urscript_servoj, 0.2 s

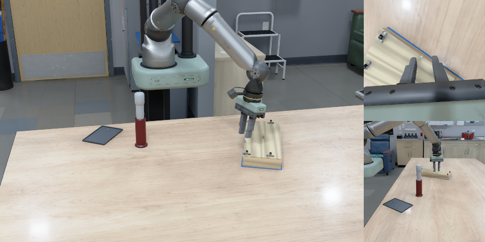R joints -5 59 33 83 -47 55 127, 589 228 78, 4 -16 -99, -94 -34 2, 29. Torso joints 556. Base. Camera 2039 -276 771, -90 17 -39, 19 98 0
servoj([-0.0896, 1.0352, 0.5775, 1.4540, -0.8270, 0.9602, 2.2109])
rq_move(188)
set_torso([0.556])
set_base([0.000, 0.000, 0.0000])

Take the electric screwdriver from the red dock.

servoj([-0.0003, 0.9505, 0.6075, 1.5606, -0.8087, 0.9445, 2.2313])
rq_move(132)
set_base([0.000, 0.000, -0.0001])
